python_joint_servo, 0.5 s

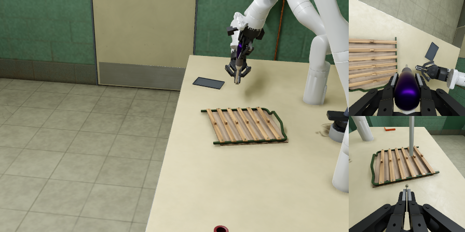R joints -57 58 -45 110 -20 48 127, 436 -271 112, 0 83 -56, 100 0 0, 2. L joints 21 26 -39 83 20 53 -78, 443 -103 308, 22 -33 -92, 22 -90 38, 36. Camera 543 1535 884, 9 -87 -48, -99 -12 3
right.servo_j([-0.987, 1.006, -0.778, 1.918, -0.351, 0.838, 2.225])
right.gripper.move(0.002)
left.servo_j([0.369, 0.460, -0.685, 1.455, 0.344, 0.923, -1.367])
left.gripper.move(0.036)

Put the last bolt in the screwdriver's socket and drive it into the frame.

right.servo_j([-0.988, 1.006, -0.779, 1.919, -0.351, 0.838, 2.226])
right.gripper.move(0.000)
left.servo_j([0.536, 0.572, -0.659, 1.286, 0.432, 1.002, -1.481])
left.gripper.move(0.000)
